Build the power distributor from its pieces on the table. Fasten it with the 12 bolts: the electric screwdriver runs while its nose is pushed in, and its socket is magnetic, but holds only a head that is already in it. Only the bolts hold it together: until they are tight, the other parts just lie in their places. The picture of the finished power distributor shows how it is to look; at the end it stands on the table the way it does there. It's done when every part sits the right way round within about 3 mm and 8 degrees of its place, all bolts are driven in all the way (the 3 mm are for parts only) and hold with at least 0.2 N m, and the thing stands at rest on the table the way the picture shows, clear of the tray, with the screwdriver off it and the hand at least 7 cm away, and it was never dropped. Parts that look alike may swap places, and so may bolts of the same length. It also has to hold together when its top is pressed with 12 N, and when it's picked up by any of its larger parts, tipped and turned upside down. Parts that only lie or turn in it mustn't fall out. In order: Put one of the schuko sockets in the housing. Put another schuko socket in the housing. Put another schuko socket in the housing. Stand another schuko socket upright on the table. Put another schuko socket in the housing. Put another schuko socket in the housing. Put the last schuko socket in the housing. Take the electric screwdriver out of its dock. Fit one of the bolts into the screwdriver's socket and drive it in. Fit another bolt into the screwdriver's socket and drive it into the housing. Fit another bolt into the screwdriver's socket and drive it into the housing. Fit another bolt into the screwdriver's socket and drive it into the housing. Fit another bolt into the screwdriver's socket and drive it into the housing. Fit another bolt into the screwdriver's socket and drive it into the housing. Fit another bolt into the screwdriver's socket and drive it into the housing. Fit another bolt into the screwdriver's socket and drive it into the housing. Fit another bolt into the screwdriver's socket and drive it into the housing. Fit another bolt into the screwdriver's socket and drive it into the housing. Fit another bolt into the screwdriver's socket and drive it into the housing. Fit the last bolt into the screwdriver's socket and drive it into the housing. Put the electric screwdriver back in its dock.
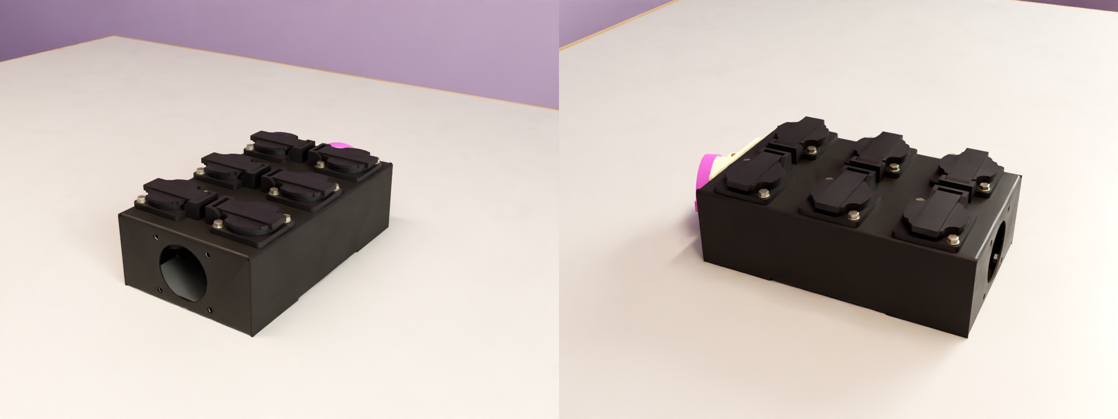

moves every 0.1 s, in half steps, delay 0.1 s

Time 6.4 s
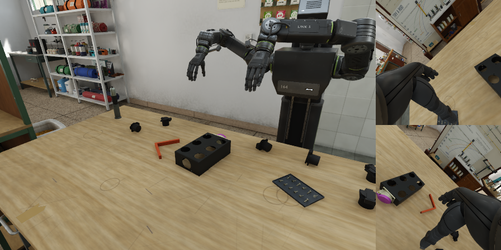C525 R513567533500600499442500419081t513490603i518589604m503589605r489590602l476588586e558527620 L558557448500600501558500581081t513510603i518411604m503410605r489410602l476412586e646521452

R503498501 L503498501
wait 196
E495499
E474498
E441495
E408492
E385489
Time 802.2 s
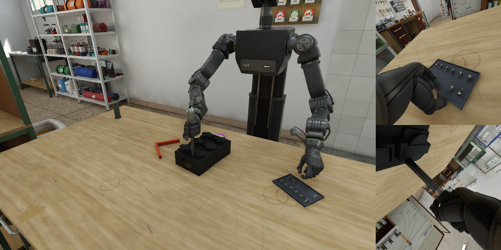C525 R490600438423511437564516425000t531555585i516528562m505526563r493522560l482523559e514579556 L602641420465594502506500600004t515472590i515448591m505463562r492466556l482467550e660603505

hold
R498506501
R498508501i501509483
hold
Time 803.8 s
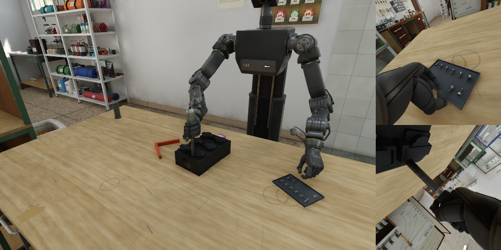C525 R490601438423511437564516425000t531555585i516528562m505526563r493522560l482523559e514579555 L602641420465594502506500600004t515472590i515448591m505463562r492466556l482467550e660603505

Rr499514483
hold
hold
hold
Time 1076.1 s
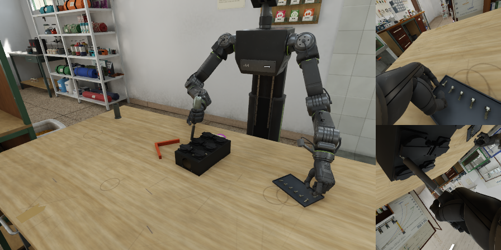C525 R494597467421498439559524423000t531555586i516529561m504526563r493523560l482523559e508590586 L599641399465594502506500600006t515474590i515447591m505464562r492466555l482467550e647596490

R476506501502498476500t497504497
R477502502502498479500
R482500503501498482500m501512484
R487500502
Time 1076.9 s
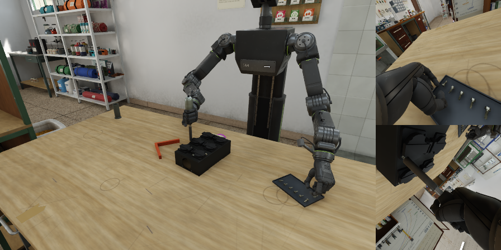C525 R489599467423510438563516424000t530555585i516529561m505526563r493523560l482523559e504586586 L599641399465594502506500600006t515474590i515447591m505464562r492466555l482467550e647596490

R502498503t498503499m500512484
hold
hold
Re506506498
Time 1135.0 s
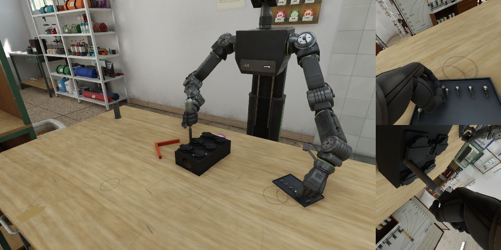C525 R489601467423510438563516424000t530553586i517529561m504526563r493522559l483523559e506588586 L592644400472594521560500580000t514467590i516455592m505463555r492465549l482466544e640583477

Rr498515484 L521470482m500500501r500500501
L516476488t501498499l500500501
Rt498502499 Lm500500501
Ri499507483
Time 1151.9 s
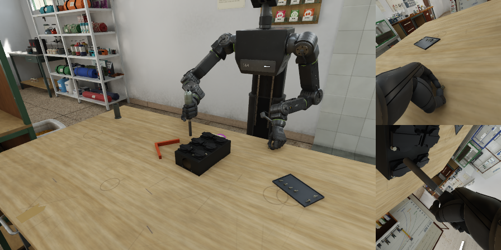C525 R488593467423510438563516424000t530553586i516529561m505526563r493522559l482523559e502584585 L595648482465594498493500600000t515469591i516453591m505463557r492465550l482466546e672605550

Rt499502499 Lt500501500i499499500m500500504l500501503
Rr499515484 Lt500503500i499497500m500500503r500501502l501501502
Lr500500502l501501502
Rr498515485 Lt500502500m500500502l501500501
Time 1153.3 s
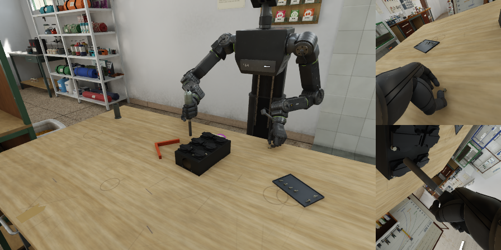C525 R488593467423510438563515424000t530553586i517529561m505526563r493522559l482523559e502584585 L595643483467594500502500600004t515473590i515449591m505463563r492466555l482467550e675604546

Rr498515485 L498492497498574494500
Rm499512484 L496496498498582494500e575450362
L496496498498584494500
L496496498498586494500
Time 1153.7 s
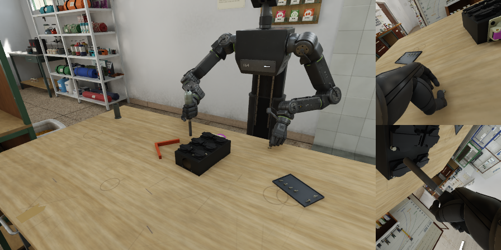C525 R489593467423510438563516424000t530553586i517529561m504526563r493522559l482523559e502584585 L594642483474596512546501589004t515473590i515449591m505463563r492466555l482467550e687598526

L496496498496586495500
Rr498515486 L496496498495586496500
Rm500512484 L498496497495584496500
L498496497495584496500
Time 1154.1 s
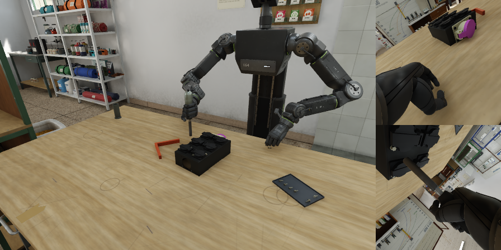C525 R489593467423510438563516424000t530553586i517529561m504526563r493522560l482523559e502584585 L593642483485597520583501556004t515473590i515449591m505463563r492466555l482467550e691586503

L498494497495584496500
L496494498494584499500
L494494499494584499500
Rm501512484r499515485 L494494502494584502500
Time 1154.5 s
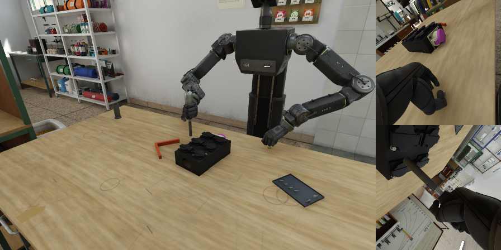C525 R489593467423510438563516424000t530553586i517529561m504526563r493522560l482523559e502584585 L593642482497598521599500511004t515473590i515449591m505463563r492466555l482467550e687577489

L494496502494586502500
L494496502492586503500
L494496502492586503500
L496496501492586503500
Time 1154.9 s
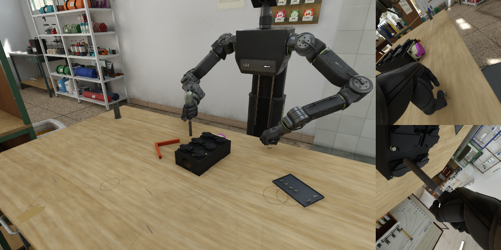C525 R489593467423510438563516424000t530553586i517529561m505526563r493522560l482523559e502584585 L592642482505599515593501462004t515473590i515449591m505463563r492466555l482467550e679578483

Rr498515485 L497496502495586504500
Ri499507483 L495496504495584504500e434506472
L494496505496584505500e431490461
Rm500512484 L494494502495584506500e430474452
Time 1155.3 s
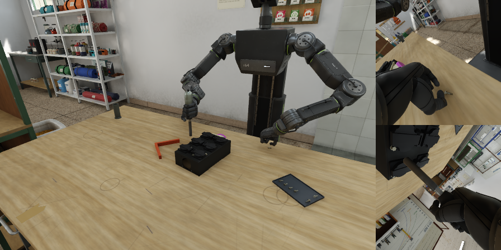C525 R489593467423510438563516424000t530553586i516529561m505526563r493522560l482523559e502584585 L591641482509599508558501419004t515473590i515449591m505463563r492466555l482467550e669579479

L496494501495584506500e429464451
L497494502496572505500e436464458
Rt498502499 L498496501497558502500e446468468
Rt498503499 L498498501498536501500
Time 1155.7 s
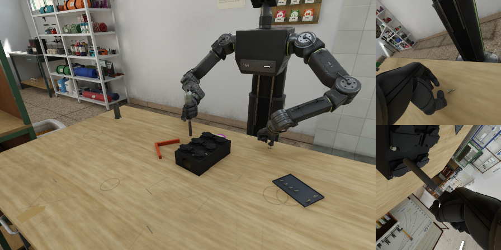C525 R489593467423510438563516424000t530553586i516529561m505526563r493522560l482523559e502584586 L590641482508600503525501403004t515473590i515449591m505463563r492466555l482467550e658573472

L501500502498520501500e476484485
Rt498502499m499512484 L501502502
Rt499502499r498515485 L501502502e491486492
Ri499507482
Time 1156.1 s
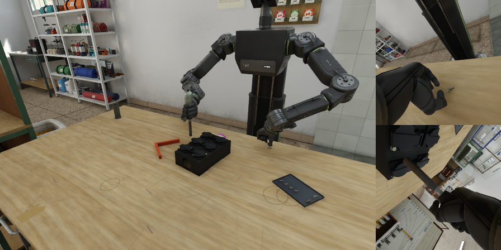C525 R489593467423510438563516424000t530553587i516529561m504526563r493522560l482523559e502584586 L590641482507600502516500401004t515473590i515449591m505463563r492466555l482467550e656571470

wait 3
Rt498503498m500512483
hold
hold
Rt498504498
Rm501512484
Rt498503498
Rt499502499
Rt499501499
hold
Rl498511478
Rt499502499
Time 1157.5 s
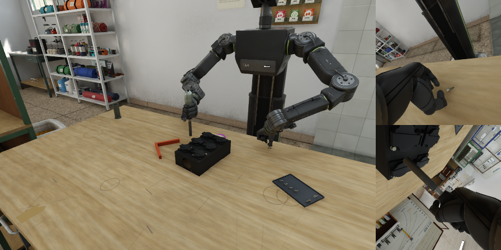C525 R489593467423510438563516424000t530553586i517529561m504526563r493522560l482523559e502584586 L590641482507600502516500401004t515473590i515449591m505463563r492466555l482467550e655570469

Rt498503499l499512478
hold
hold
hold
Rt499502499m500512483
hold
hold
Ri500507483
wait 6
Rm499512484
hold
hold
hold
hold
hold
Rm500512484
hold
L502500503
L505504504500498500500
Rm501512483 L508508504e500494497
L510508503500496500500
L508508501500496500500e500488493
L510510503500496500500
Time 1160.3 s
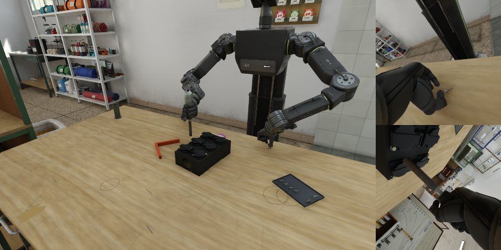C525 R489593467423510438563516424000t530553586i517529561m505526563r493522560l482523559e502584586 L591643482507600502518501402004t515473590i515449591m505463563r492466555l482467550e656569469

L510510503500496500500
L510508503
L510508503500496500500
Ri499507483 L511510502
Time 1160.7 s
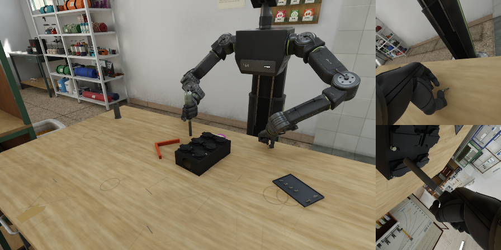C525 R489593467423510438563516424000t530553586i517529561m505526563r493522560l482523559e502584586 L593645482507600502520501402004t515473590i515449591m505463563r492466555l482467550e657569469

Rm500512484 L510510503498496501500
L507510502
L504508502
L503508500
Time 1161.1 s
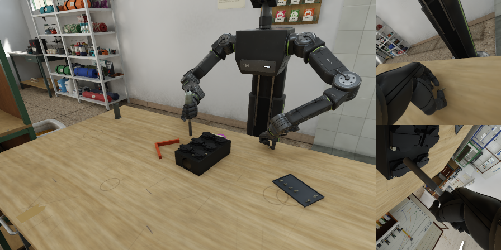C525 R489593467423510438563516424000t530553586i516529561m505526563r493522560l482523559e502584586 L594646482507600502522500402004t515473590i515449591m505463563r492466555l482467550e658569469

L501508502
L501508502
Rt498503499r497515486 L501508502
L501508502
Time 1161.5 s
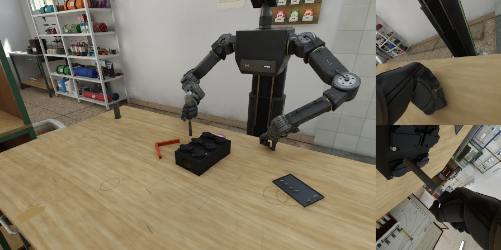C525 R489593467423510438563516424000t530553586i516529561m505526563r493522560l482523559e502584586 L594648482507600502522500402004t515473590i515449591m505463563r492466555l482467550e658570470

Rt498504498 L501498502
Rt499502498m499512484
Rt499502499r499514484 L501498502i500500501
hold
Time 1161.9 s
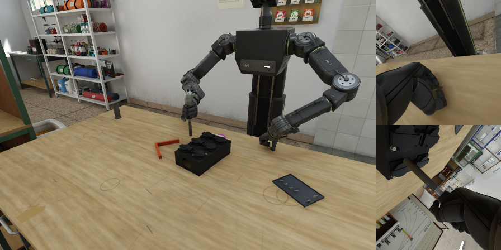C525 R489593467423510438563516424000t530553586i516529561m505526563r493523560l482523559e502584586 L594648482507600502522500402004t515473590i515449592m505463563r492466555l482467550e658570470

hold
Rt498503498
Rm500512484
Rt498504498
hold
Rt499502499
Rm501512484
Rr499514483
hold
hold
hold
Rt498503498
hold
Li499499500
Rt499502499r498514483l500512478
Rm500512484l499512478
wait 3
Rt498502499i500507483
Rt498503499
Lt500498500i500502500
Rt499502499
Rm499512484 Lt500496498i501504498m500500498r500500499l500499499
Lt500495498i501505498m500500497r500500497l501500498
Rt499502499 L501500502l501500498
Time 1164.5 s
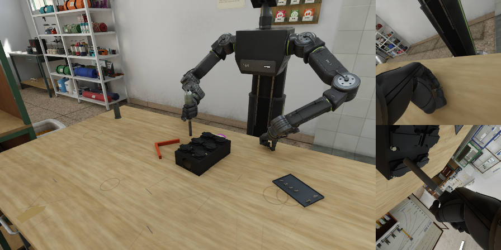C525 R489593467423510438563516424000t530553586i517529561m504526563r493523560l482523559e502584586 L594648482507600502522500402000t515469589i516452590m505463561r492466554l482467549e658570470

Lt500497499i500503499m500500497l501500498
Lt500499500i500501500m500500497r500500498l500500498
Rr499514482 L501500502t500499500i500502500r500500498l500500498
Rm500512484 Lt500498500m500500497r500500498l500500498
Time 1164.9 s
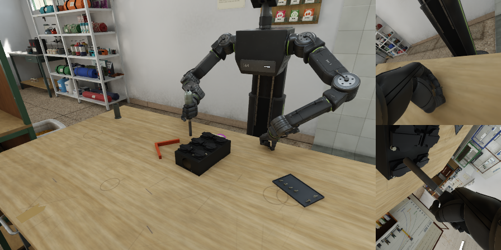C525 R489593467423510438563516424000t530553586i517529561m504526563r493523560l482523559e502584586 L594648482507600502522500402000t515467589i516454590m505463557r492466551l482467546e658570470

L501502502t500497499i500503499r500500498
Lm500500498r500500498l500499498
Ri499507483 L501500502t501496499m500500498r500500498
Rr498515484 Lr500499498
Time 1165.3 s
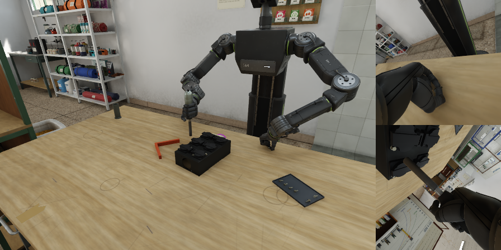C525 R489593467423510438563516424000t530553586i516529561m504526563r493522558l482523559e502584586 L594648482507600502522500402000t515466589i516454590m506463554r492466549l482466544e658570470

Lm500499498l500499499
Rt498502499m501512484 Li501503499
Rr498515485 Lr500499499
Rt498503499
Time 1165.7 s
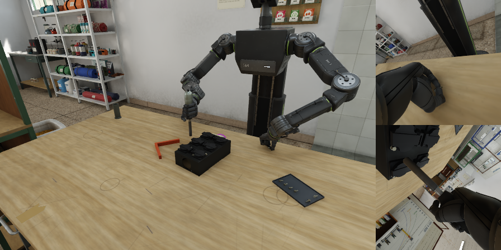C525 R489593467423510438563516424000t530553586i516529561m505526563r493522559l482523559e502584586 L594648482507600502522500402000t515466589i516454590m506462553r492465547l482465543e658570470

hold
Rt499502499 Lr499499499
Rr498515485 Le509544528
hold
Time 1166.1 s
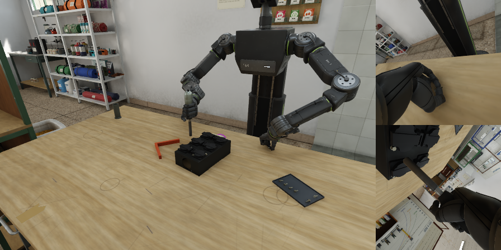C525 R489593467423510438563516424000t530553586i516529561m505526563r493522559l482523559e502584586 L594648482507600502521500402000t515466589i516454590m506462553r491464547l482465543e658572471

Rm500512484 Li500504498
Li500504499
Rt498503499 L501498502t500497499i500503499
Rr498515485 L501496502t500498499m500500501r500500501e495494494
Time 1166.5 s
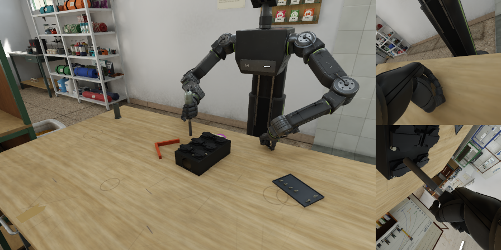C525 R489593467423510438563516424000t530553586i516529561m505526563r493522559l482523559e502584586 L594648482507600502522500402000t515466590i516454591m506462553r491464547l482465543e659575473

L501492502i500502499l500500501
Rt499502499 L501486502m500500502r500501502e495482486
L493478500t500498499
L486472498m500501502l501501501e483472480
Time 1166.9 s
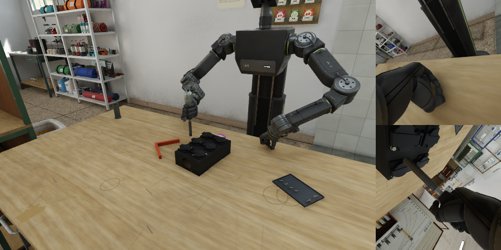C525 R489593467423510438563516424000t530553587i516529561m505526563r493522559l482523559e502584586 L594646482507600502522500402000t515466590i516454591m506462554r491465549l481465544e659573472

Rm499512484 L480468497t500499499r500500501
L482470496e480476483
Rt498503498r498515486 L487480500t500498499m500500501l500500501
Lr500500501
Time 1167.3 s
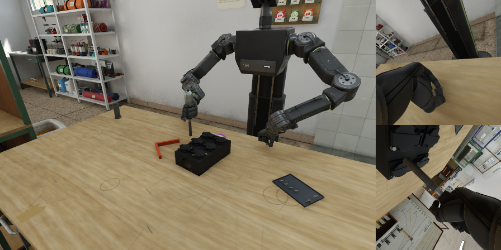C525 R489593467423510438563516424000t530553587i516529561m504526563r493522560l482523559e502584586 L591641481507600502521500402000t515467589i516454591m506463556r491465550l482466545e657569469

Rt498504498 L500496503
Rt498504498
Rt499502499m500512484
hold
hold
Rm501512484r499514484
hold
Rt498503498
hold
hold
Rt499502499
hold
Rr498514483
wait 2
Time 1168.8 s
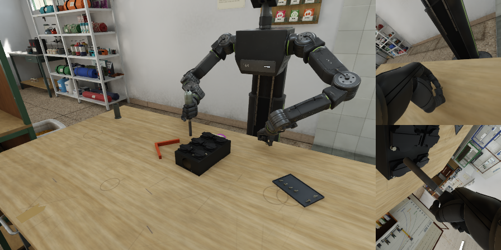C525 R489593467423510438563516424000t530553586i517529561m504526563r493523560l482522559e502584586 L590641482507600502522500402000t515467589i516454591m506463556r491465550l482466546e657569469

Ri500507483m500512484
Rt498503499
hold
Rt499502499
hold
Rm499512484
hold
Rl498511479
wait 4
Rm500512484
Ri499507483 Lt500499500
Rl499512478
Rr499514483
Rt498502499m501512484l500512478
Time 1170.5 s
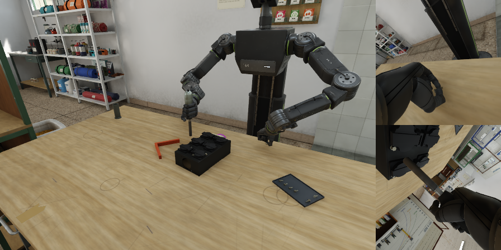C525 R489593467423510438563516424000t530553586i516529561m505526563r493523560l482523559e502584586 L590641482507600502522500402000t515467590i516454591m506463556r491465550l482466546e657569469

Rt498503499
hold
Rr498514482
Rt499502499
hold
Lt500498499
Rr498515484
hold
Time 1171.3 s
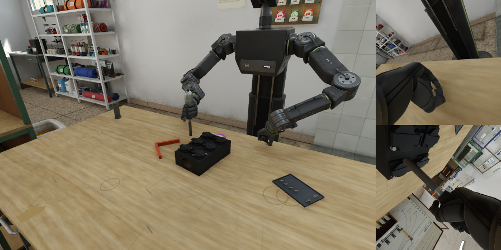C525 R489593467423510438563516424000t530553587i516529561m505526563r493522559l483523559e502584586 L590641482507600502522500402000t515467590i516454591m506463556r491465550l482466546e657569469

Rt498503498m500512484
hold
Rt498504498
Rt499502499r498515485
hold
R516496501502498496500m499512484 L501498502498496507500
R530496500504494492500 L500498503492488516500
R548496497506490488500 L501500504486480528500
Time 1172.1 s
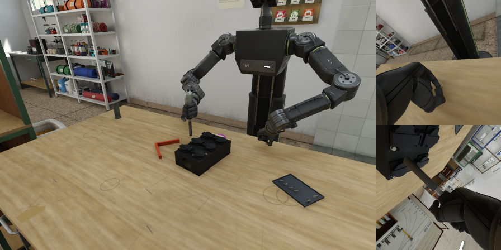C525 R490593467423512437564515425000t530553586i516529561m504526563r493522559l483523559e502584585 L590641481504600501524500403000t515467590i516454591m506463556r491465550l482466546e659569469

R558496497506488485500t498503499 L500500507482474536500
R568494494508486484500t498503498 L500500507479470543500
R575496494508484481500 L498500507479468546500
R580494490510482480500m500512483l499512479 L498500507477466547500
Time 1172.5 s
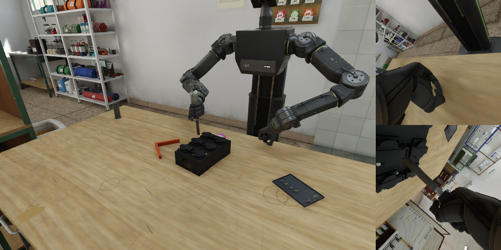C525 R499593466429519433570513430000t530553586i516529561m504526563r493522559l483523559e501582584 L589642482486599490537496407000t514466590i516454591m506463556r491465550l482466546e671567472

R580496490512482479500t499502499r498515485 L498500507476466548500
R583494491512482479500 L496500508476466548500
R584494492514482479500 L496502508476468548500
R586492491514482479500m501512484 L490502510475468546500
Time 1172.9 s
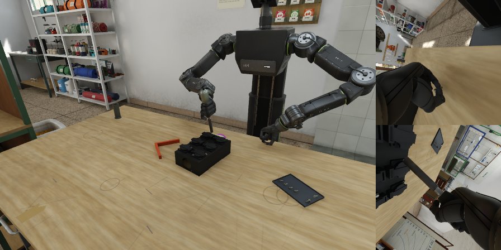C525 R513593463439531428578508438000t530553586i516529561m504526563r493522559l482523559e500580579 L588642482464589472556496417000t514466589i516454591m506463556r491465550l482466546e681567477

R586494491514482479500 L485502514473468545500
R581498492513482480500t498503499l498511478 L478500517471470544500
R580500493514482482500 L474500515467468542500t500499500
R575508494514484482500t499502499 L468502511465468536500
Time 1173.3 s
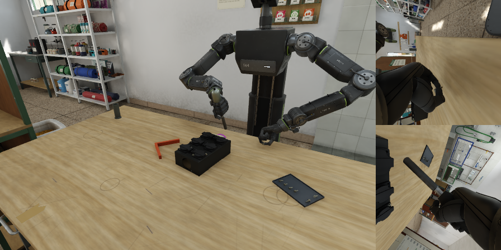C525 R528593461450543425584504446000t530553586i516529561m505526563r493522559l482523559e501577573 L584642483450572452570501429000t515466589i516455591m506463556r491465550l482466546e688578490

R571516495512484483500r499515486 L466506508467468529500i500501500
R565528494514486485500 L453510507475476516500
R560534493512486486500i500507483 L440512510485484506500
R552546493512488489500 L450516513i500502499
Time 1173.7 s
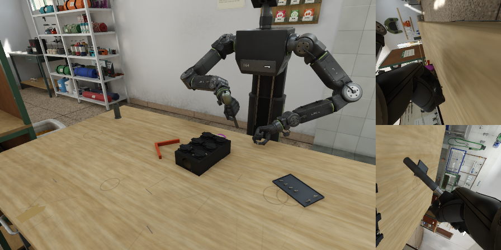C525 R540596460461553424589500454000t530553586i516529561m505526563r493522560l482523559e504577568 L577642484449555434580502440000t515465589i516455591m506463556r491465550l482466546e685594511

R549556496510488490500r498515485l499512478 L470520513t500499500
R544560499508490491500 L493520510
R544556502507492492500 L500514507
R538554507505494494500m500512483l499512478 L501508504
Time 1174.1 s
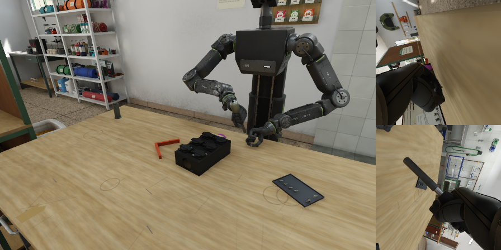C525 R549606458469559425592497460000t530553586i517529561m505526563r493522560l482523559e507580565 L572645485451554432581501442000t515465590i516455591m506463556r491465550l482466546e682598515

R532550509505496494500 L500504503
R525546514505496496500
R523540518 L501502502
R521536522m499512484
